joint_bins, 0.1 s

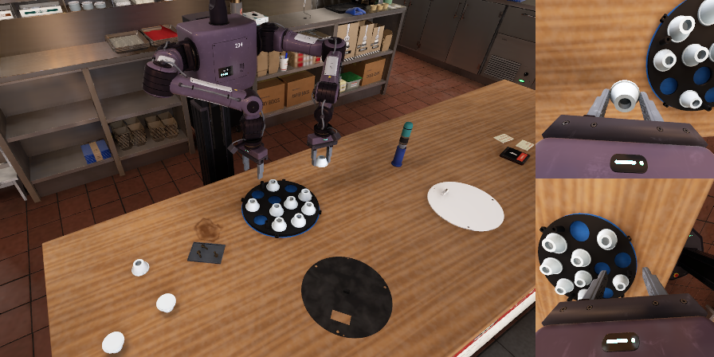R joints 102 32 -114 101 -70 7 58, 470 -132 139, -1 1 -100, -99 -17 1, 63. L joints 88 32 -99 84 -73 -5 -53, 555 144 118, 12 -4 -99, -26 -97 1, 54. Torso joints 730. Base. Camera 1302 -676 928, -62 46 -64, 59 81 0

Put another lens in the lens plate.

128 128 128 128 128 128 128 147 128 128 128 128 128 128 128 101 128 126 105 132
